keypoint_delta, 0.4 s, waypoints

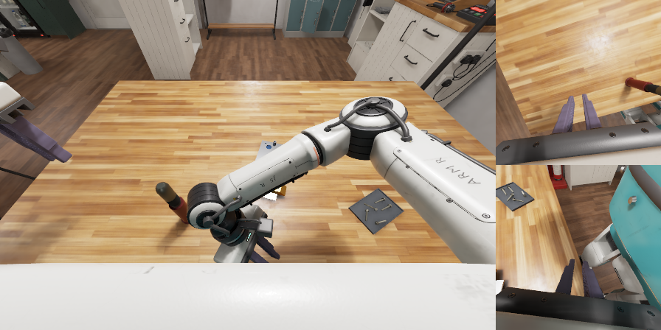R 61 482 41, 51 82 -25, -44 0 -90, 20. L -442 300 238, 0 100 0, 99 0 -14, 20. Base. Head 0 55. Camera 532, 0 82 57, 100 0 0

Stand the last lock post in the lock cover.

R473492501472516562505516554 L500500500 B500500500
